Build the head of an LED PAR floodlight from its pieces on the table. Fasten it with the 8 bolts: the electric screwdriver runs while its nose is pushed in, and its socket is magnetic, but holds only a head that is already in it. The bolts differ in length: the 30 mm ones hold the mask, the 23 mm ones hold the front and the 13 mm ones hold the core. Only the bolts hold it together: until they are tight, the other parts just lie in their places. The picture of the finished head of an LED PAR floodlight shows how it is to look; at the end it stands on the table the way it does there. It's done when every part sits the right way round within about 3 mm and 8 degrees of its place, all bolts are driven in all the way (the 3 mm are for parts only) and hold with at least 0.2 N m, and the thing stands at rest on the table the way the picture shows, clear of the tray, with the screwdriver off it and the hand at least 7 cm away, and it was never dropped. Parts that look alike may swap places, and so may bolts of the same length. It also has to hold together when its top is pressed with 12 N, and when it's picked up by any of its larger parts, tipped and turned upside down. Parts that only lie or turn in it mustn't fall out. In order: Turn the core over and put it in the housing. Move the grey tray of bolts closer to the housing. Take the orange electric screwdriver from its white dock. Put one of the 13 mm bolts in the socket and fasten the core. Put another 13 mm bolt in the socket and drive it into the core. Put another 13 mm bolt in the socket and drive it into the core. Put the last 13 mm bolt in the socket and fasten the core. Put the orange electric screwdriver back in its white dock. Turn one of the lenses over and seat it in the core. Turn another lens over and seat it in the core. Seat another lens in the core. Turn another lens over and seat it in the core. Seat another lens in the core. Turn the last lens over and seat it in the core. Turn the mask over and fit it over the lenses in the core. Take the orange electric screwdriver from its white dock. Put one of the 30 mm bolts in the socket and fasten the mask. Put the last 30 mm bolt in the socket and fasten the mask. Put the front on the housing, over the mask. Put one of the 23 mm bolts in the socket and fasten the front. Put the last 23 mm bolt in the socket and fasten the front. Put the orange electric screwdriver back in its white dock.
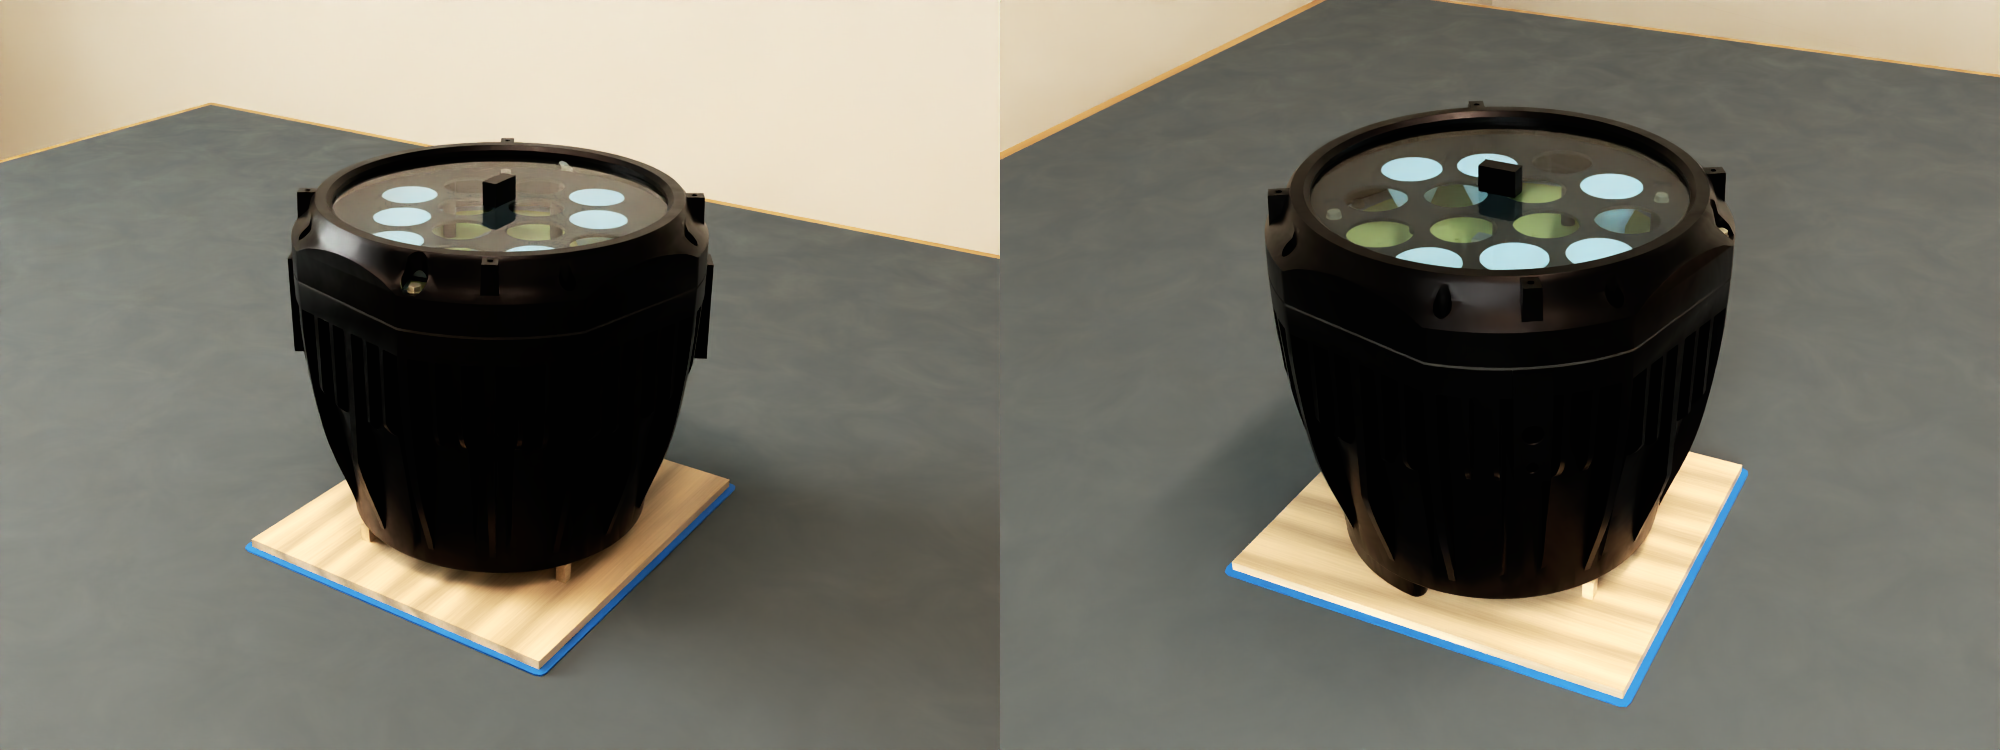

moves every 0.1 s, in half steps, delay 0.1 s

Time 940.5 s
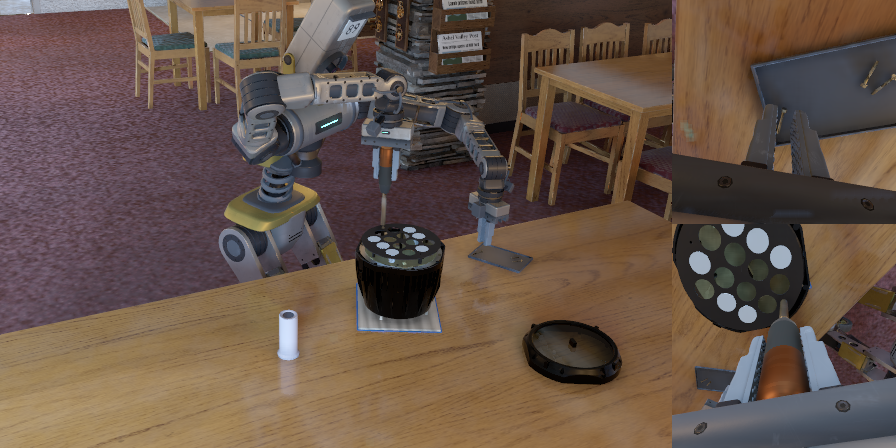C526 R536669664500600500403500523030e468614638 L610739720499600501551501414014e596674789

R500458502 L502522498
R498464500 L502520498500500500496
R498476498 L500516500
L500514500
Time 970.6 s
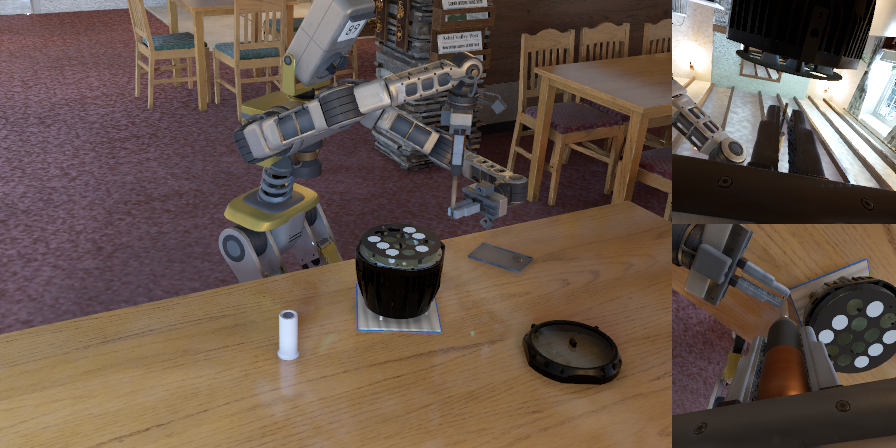C526 R578662673500600501483501401030e510625655 L578695674419506442558500418009e587692768

R500490500 L503498505
R498482500 L510496510
R493476493500498500500 L519496516
R489472484500494500500 L524498523501502496505
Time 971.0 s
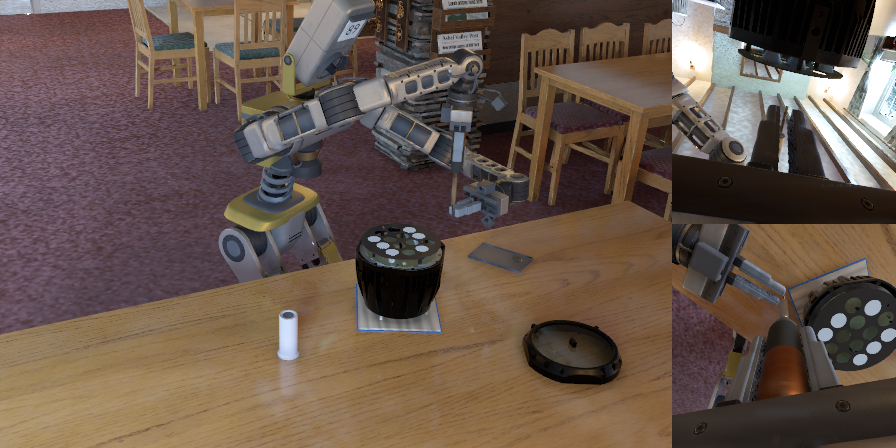C526 R578659673500600501483501401030e510624656 L579695675419506442558500418009e588692769

R484472468500490500500 L526496535500508488500
R476476455500486500500 L527496550500514480500
R465478438500482500500e464492467 L523496563499520471500
R457480427500478500500 L519498575499526463500
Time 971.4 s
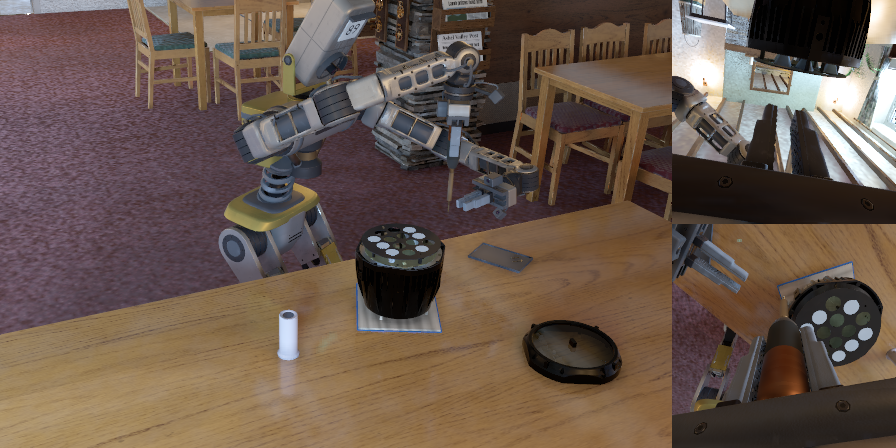C526 R572653663500600501494501400030e505622651 L586694686415518450549492413014e591687772

R450488417500476500500 L515494584499530453500
R451498415498474500500 L514494590498534447500
R455506416498474500500e450506460 L513496594498536447500
R459512423500476500500e453498471 L513496596498536447500
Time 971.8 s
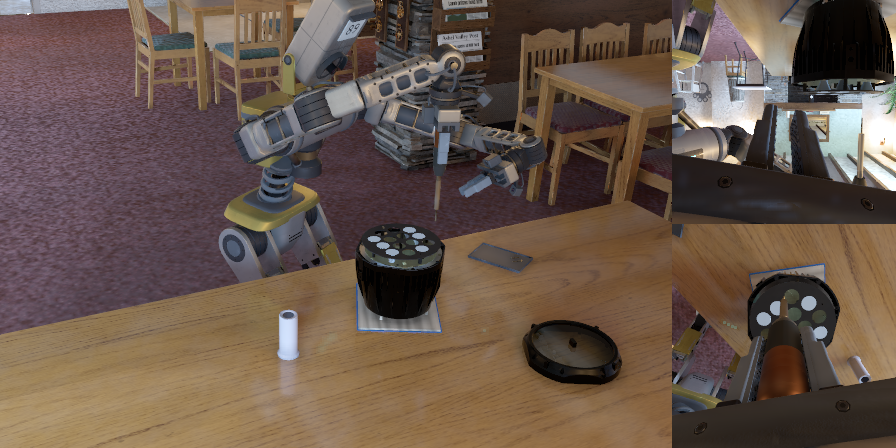C526 R562653645500600500513500401030e494623641 L589693705418549470521477405014e594678781

R465518435500480500500 L514496596498536445500
R471522448500484500500 L518496597498536445500e506452564
R478524463500488502500 L521496595500536447500e503438572
R486520477 L523494596500536447500e496438575
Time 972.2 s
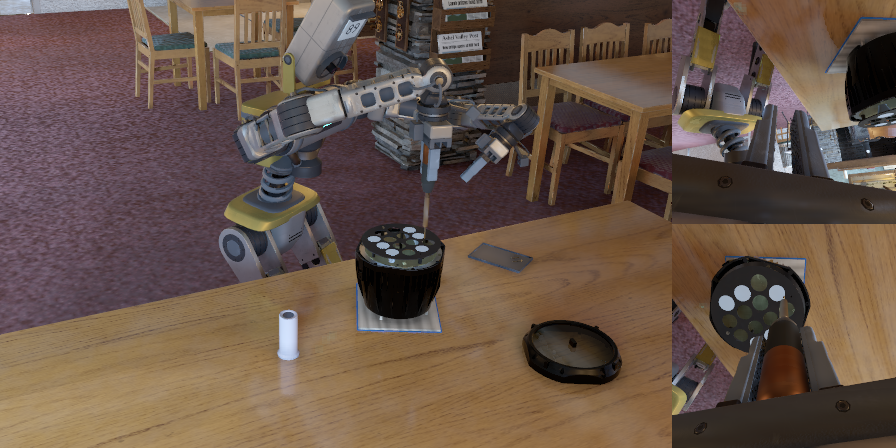C526 R555657633500600501525501403030e487626636 L593692726439578488485474405014e596667795

R494514489498498500500 L525492594498536447500e490446577
R500506498 L524490590498536447500
L522490588499534449500
L524488580499532451500
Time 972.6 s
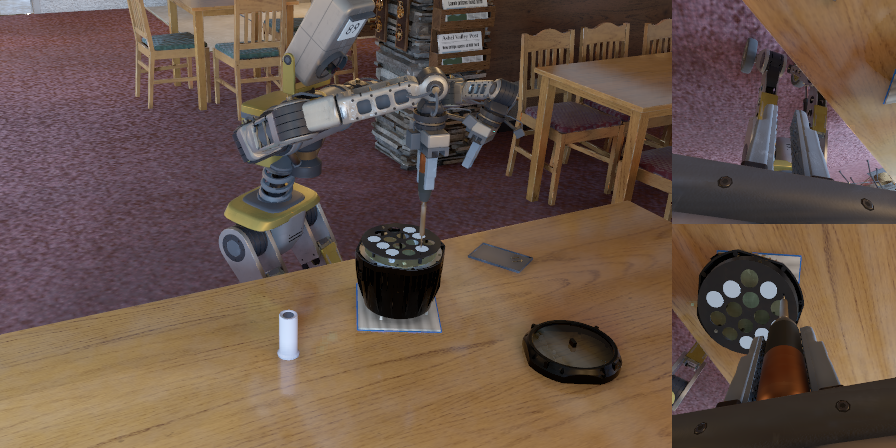C526 R555660632500600500526500404030e486627635 L598690745473596498452485413014e592659812

L520490567500526459500
L515490550500520469500
L510492532500514480500
L507496520500510488500
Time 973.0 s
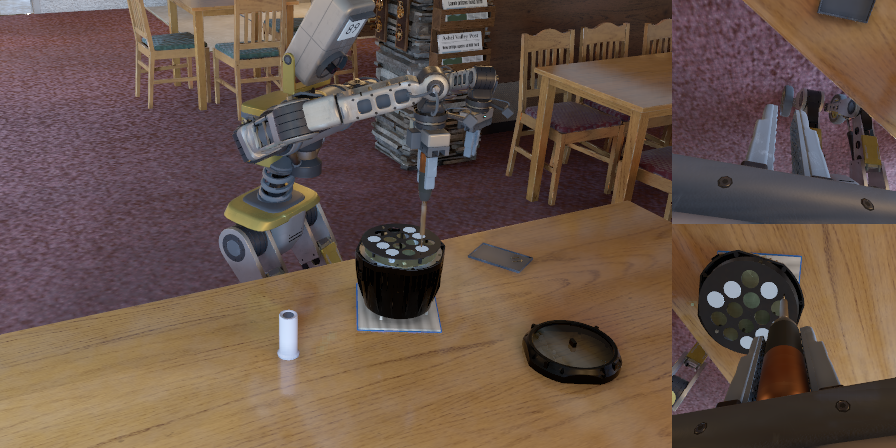C526 R555660632500600500526500404030e486627635 L601688757497600500437498422014e587658823

L502498509501504494500
hold
hold
hold
hold
